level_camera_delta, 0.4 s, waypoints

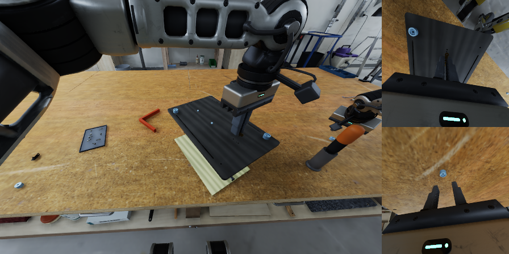R 651 385 401, 42 87 27, -54 0 84, 32. L 121 223 241, 0 100 0, -86 0 -51, 6. Base. Head -2 42. Camera 439, 0 67 74, 100 0 0

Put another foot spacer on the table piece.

L500514500500500500495 E500500
